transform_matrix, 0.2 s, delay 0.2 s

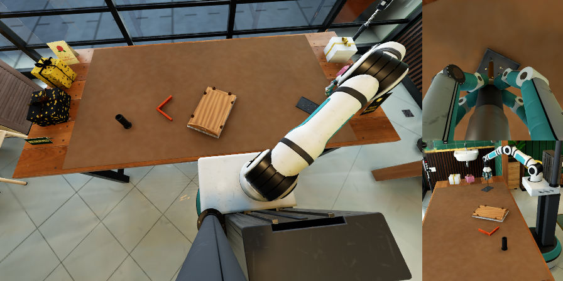R 494 -553 131, 0 0 -100, -34 94 0, 21, tips 0 -22 144, 17 -7 142, 10 13 141, -11 13 142, -20 -8 143. Base. Camera 0 177 837, 38 -4 -93, -10 -100 0
matrix: -0.939 -0.344 0.002 0.494 -0.344 0.939 -0.001 -0.553 -0.001 -0.001 -1.000 0.131; gripper: 0.021; thumb: 0.000 -0.022 0.144; index: 0.017 -0.007 0.142; middle: 0.010 0.013 0.141; ring: -0.011 0.013 0.142; little: -0.020 -0.008 0.143
base: 0.000 0.000 0.000

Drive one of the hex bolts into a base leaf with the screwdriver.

matrix: -0.939 -0.344 0.002 0.492 -0.344 0.939 -0.002 -0.554 -0.001 -0.002 -1.000 0.127; gripper: 0.007; thumb: -0.003 -0.001 0.131; index: -0.007 -0.007 0.126; middle: 0.002 0.000 0.130; ring: -0.002 -0.006 0.128; little: 0.011 -0.005 0.122
